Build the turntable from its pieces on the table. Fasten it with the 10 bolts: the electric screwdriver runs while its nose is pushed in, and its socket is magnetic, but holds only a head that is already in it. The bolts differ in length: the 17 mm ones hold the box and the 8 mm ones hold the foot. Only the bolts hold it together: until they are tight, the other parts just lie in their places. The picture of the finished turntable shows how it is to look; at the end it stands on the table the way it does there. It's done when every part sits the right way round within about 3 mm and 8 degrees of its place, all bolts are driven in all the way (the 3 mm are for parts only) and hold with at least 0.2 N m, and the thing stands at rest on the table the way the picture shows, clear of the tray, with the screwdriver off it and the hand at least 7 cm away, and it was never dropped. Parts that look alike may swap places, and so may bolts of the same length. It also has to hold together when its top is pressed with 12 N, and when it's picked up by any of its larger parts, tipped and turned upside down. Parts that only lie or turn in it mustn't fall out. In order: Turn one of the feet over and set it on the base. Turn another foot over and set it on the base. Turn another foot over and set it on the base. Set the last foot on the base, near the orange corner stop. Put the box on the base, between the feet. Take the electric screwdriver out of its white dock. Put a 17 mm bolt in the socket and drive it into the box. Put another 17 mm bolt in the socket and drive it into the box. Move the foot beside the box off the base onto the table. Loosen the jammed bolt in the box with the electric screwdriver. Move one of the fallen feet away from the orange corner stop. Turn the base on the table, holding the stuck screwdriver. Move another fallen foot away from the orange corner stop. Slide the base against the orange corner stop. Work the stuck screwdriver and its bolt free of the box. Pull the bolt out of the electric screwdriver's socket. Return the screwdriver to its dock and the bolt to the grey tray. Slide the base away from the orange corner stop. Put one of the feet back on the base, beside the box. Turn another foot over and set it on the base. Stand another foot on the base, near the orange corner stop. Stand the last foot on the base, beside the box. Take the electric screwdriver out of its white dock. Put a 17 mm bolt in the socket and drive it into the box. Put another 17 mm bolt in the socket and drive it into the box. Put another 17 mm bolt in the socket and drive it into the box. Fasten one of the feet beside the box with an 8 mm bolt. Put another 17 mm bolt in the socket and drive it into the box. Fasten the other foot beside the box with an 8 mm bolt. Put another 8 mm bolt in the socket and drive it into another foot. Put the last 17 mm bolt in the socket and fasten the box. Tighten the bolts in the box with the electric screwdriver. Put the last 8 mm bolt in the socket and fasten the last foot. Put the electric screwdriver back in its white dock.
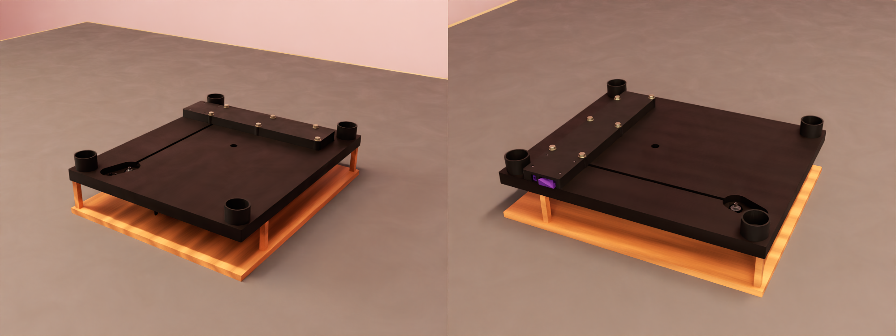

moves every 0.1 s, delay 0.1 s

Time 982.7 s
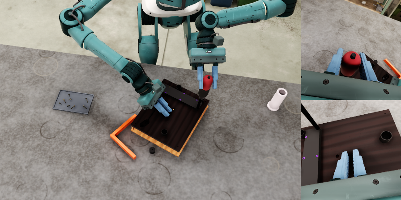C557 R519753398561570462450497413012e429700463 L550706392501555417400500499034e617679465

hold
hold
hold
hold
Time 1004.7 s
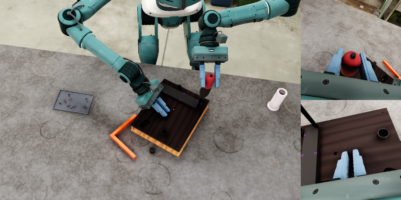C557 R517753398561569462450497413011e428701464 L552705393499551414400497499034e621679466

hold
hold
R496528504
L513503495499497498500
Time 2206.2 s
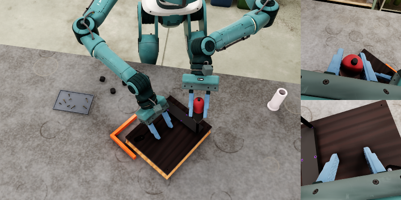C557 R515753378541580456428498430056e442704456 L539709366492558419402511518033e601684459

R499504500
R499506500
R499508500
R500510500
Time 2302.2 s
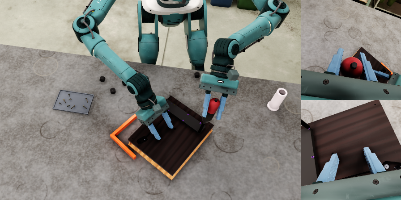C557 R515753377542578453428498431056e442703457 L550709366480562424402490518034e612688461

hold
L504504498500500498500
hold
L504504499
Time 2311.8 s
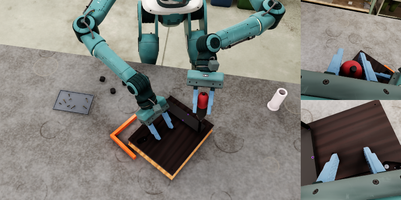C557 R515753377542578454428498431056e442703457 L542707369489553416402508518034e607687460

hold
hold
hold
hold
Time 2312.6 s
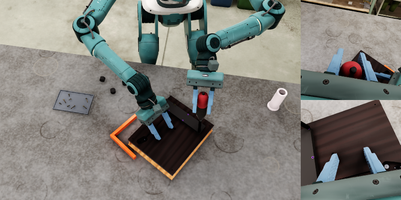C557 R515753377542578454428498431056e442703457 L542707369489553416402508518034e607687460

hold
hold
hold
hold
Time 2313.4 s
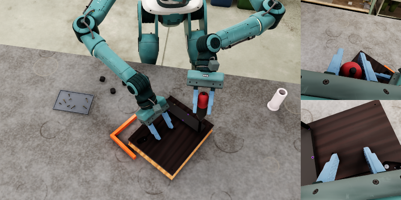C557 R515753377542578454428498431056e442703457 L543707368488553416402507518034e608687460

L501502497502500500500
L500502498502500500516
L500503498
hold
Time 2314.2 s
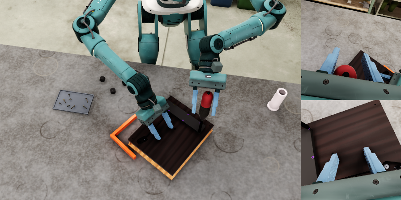C557 R515753377542578454428498431056e442703457 L544707368487554417402505518050e608687460

L500502499
L500503501
L501503502
L501504502
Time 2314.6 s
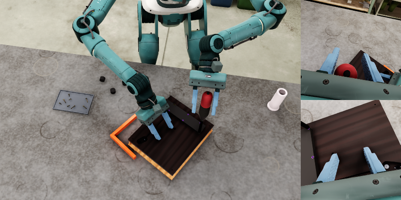C557 R515753377542578454428498431056e442703457 L544707369487554417402505518050e609688461

L501503501
hold
hold
L499502498500500500460
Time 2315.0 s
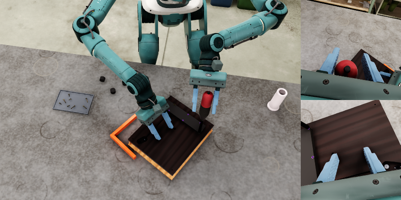C557 R515753377542578454428498431056e442703457 L544707370487554417402505518050e610688461

hold
hold
hold
hold
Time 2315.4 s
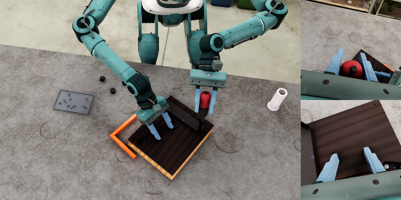C557 R515753377542578454428498431056e442703457 L544707369487554417402505518034e610688461

hold
hold
hold
L500503499502500499500
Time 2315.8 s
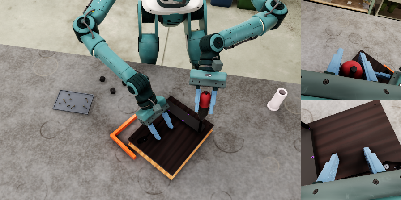C557 R515753377542578454428498431056e442703457 L544707369487553416402505518034e610688461

hold
hold
hold
hold
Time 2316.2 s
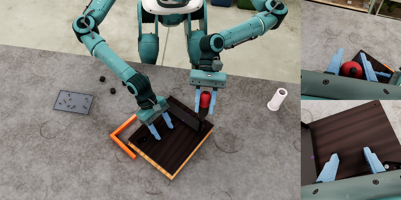C557 R515753377542578454428498431056e442703457 L544707369487553416402505518035e610688461

hold
hold
L500502500
hold
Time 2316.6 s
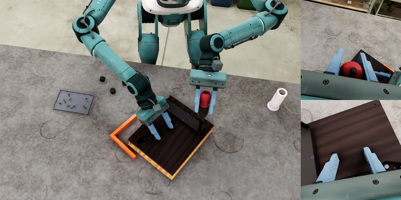C557 R515753377542578454428498431056e442703457 L544707369487553416402505518035e610688461

hold
hold
hold
hold
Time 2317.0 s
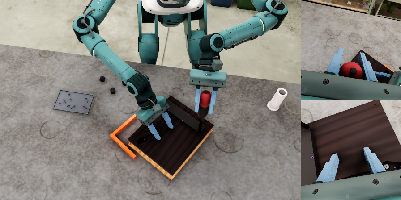C557 R515753377542578454428498431056e442703457 L544707370487553416402505518034e610688461

hold
hold
hold
hold
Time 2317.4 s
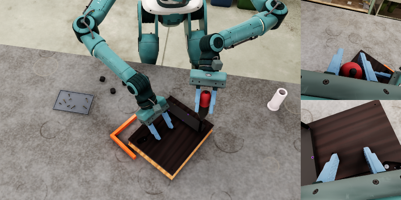C557 R515753377542578454428498431056e442703457 L544707370487553416402505518034e610688461

hold
hold
hold
hold
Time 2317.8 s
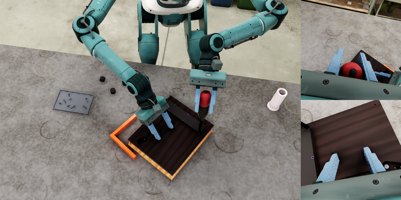C557 R515753377542578454428498431056e442703457 L544707369487553416402505518034e610688461

hold
hold
hold
L499503498
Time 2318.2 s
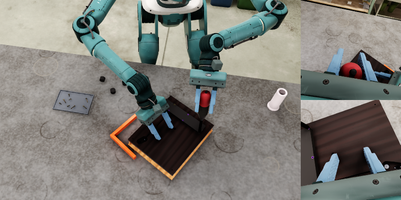C557 R515753377542578454428498431056e442703457 L544707370487553416402505518034e610688461

L496503497
L495503496502500499500
L494503496
L494502496502500500500
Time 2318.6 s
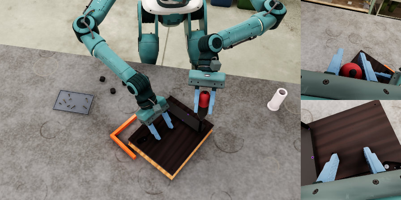C557 R515753377542578454428498431056e442703457 L543707369488553416402507518034e608688460

L492503495502500499500
L493503495
L495502497
L496502498502500501500
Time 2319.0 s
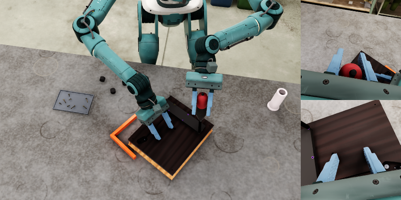C557 R515753377542578454428498431056e442703457 L542707367490554416402510518034e605687460

L495503498
L496504497
L496503498502500501500
L496504497503499501500
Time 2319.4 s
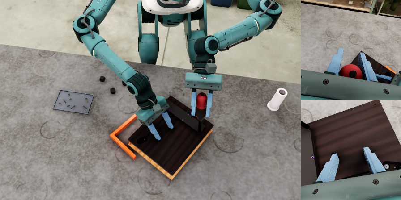C557 R515753377542578454428498431056e442703457 L541707366490554416402510518034e604687459

hold
L496503498503500501500
L496504498
L496504497503500500500
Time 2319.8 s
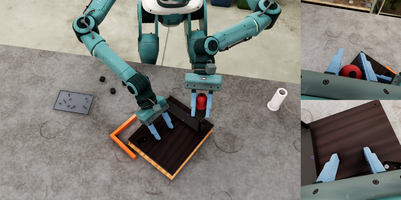C557 R515753377542578454428498431056e442703457 L541707366490555417402510518034e603687459

L496504497
hold
hold
hold
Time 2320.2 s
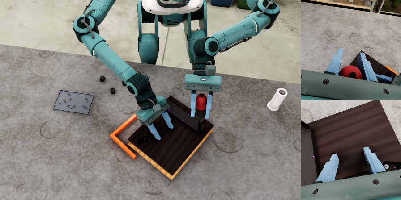C557 R515753377542578454428498431056e442703457 L541707365490556417402511519034e602686459

hold
hold
hold
hold
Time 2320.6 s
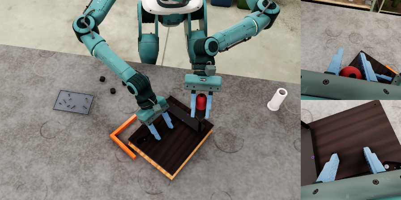C557 R515753377542578454428498431056e442703457 L541707365490556418402511519034e602686459

hold
L497503499
hold
hold
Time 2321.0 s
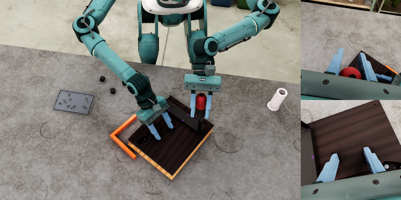C557 R515753377542578454428498431056e442703457 L541707365491556418402511519033e602686459

hold
hold
hold
hold
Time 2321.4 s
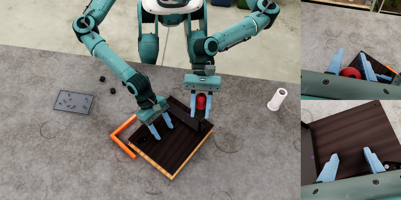C557 R515753377542578454428498431056e442703457 L541707365490556418402511519034e602686459

hold
hold
hold
hold
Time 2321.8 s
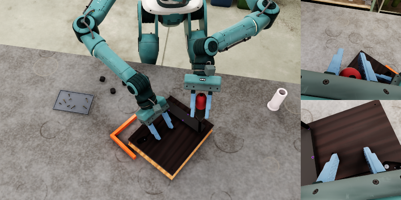C557 R515753377542578454428498431056e442703457 L541707365491556418402511519034e601686459

hold
hold
L500503498501499503500
L503502497
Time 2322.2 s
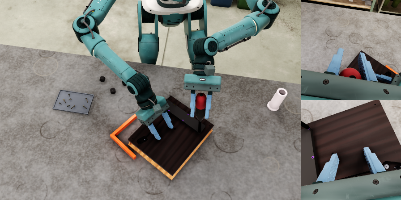C557 R515753377542578454428498431056e442703457 L541707365490556418402511519034e602686459

L503502497501500503500
L504502497501500503500
hold
L500503498501500501516
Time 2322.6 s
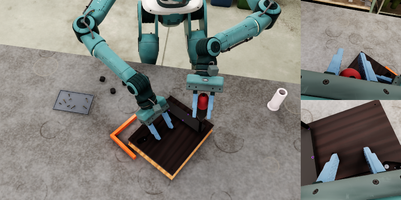C557 R515753377542578454428498431056e442703457 L542707365489556418402508518034e603687459

hold
hold
hold
hold
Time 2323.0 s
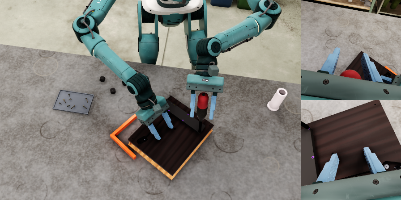C557 R515753377542578454428498431056e442703457 L542707365489556418402508518050e603687459

hold
L500502499
L501502502
L501502506
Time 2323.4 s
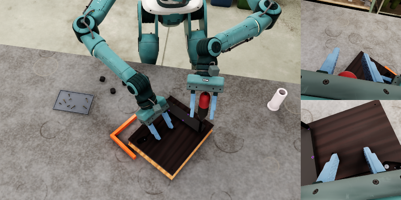C557 R515753377542578454428498431056e442703457 L542707365489556418402507518050e604687460

L502502508
L502502507
hold
L500503499
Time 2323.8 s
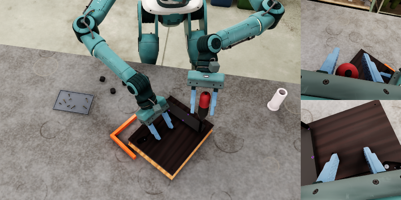C557 R515753377542578454428498431056e442703457 L543707369489556418402508518050e607687460

L500503498501500500460
hold
hold
hold
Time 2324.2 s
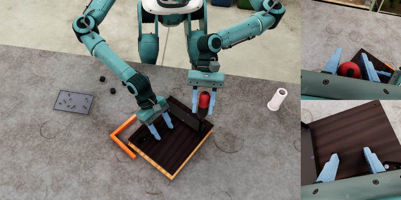C557 R515753377542578454428498431056e442703457 L543708369489556418402507518034e607687460

hold
L499501499
hold
L499502499
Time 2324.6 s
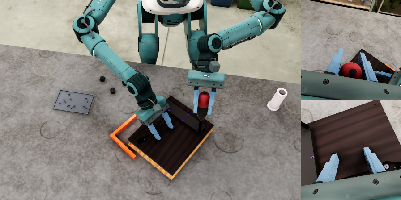C557 R515753377542578454428498431056e442703457 L543707369489556418402507518034e607687460

L499501500
hold
hold
L499502499
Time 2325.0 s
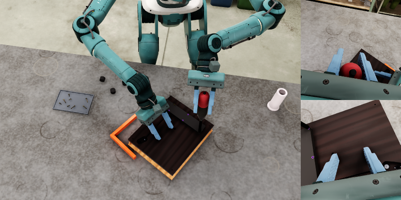C557 R515753377542578454428498431056e442703457 L543707369489556418402507518034e607687460

hold
hold
L500502499501500501500
hold
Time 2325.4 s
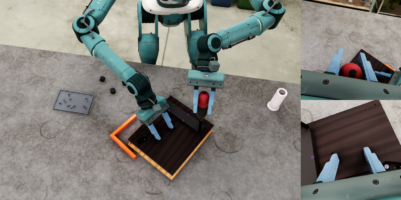C557 R515753377542578454428498431056e442703457 L543707369489555417402508518034e607687460

hold
hold
hold
hold
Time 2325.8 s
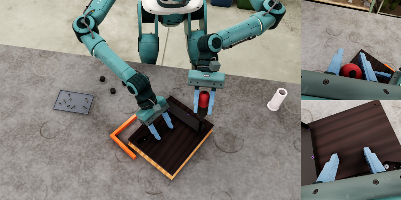C557 R515753377542578454428498431056e442703457 L543707369489555417402507518034e607687460

hold
hold
L499503499
hold
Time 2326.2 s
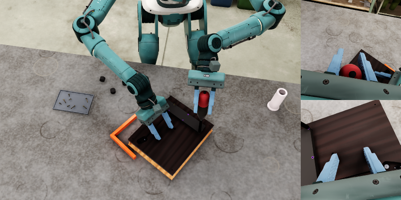C557 R515753377542578454428498431056e442703457 L543707369489555417402508518034e607687460

hold
hold
hold
hold
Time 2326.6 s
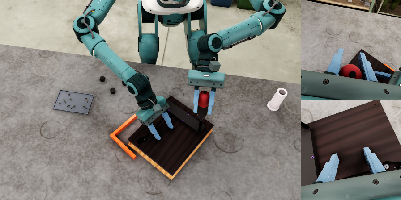C557 R515753377542578454428498431056e442703457 L543707369489555417402508518034e607687460

hold
hold
L498503498
L497503496
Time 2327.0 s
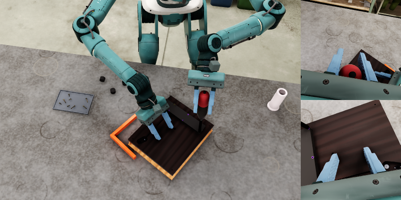C557 R515753377542578454428498431056e442703457 L543707369489555417402508519034e607687460

L495503495501500500500
L494503494
L494503493500500500500
L494503493
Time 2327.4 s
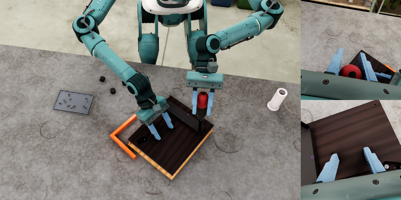C557 R515753377542578454428498431056e442703457 L542707367490555417402509518034e604687459

L495503494501500501500
L495503496
L496503497502500501500
L497503497
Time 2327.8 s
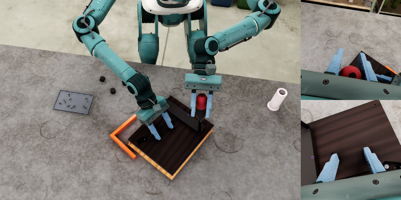C557 R515753377542578454428498431056e442703457 L541707365490555417402510518034e602687459

L497503497
L497503497
L497503497503499501500
hold
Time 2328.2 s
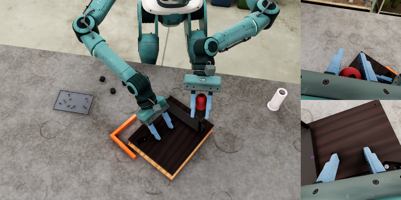C557 R515753377542578454428498431056e442703457 L541707365491556417402511519034e601686459

L497503498
L498503497503500501500
L497503497
L498503497
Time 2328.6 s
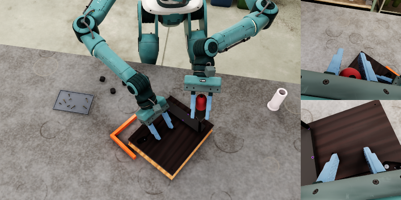C557 R515753377542578454428498431056e442703457 L541707364491557418402511518033e600686459

L498504498
L498503498
hold
hold
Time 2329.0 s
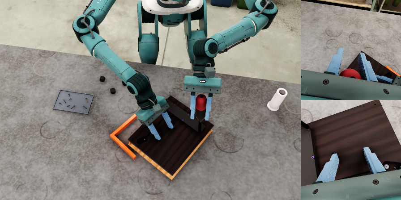C557 R515753377542578454428498431056e442703457 L541708364491557419402511519034e600686459

hold
hold
hold
hold
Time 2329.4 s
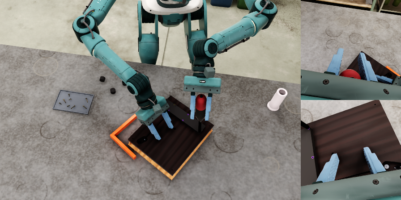C557 R515753377542578454428498431056e442703457 L540708364491557418402511519033e599686459

hold
hold
hold
hold
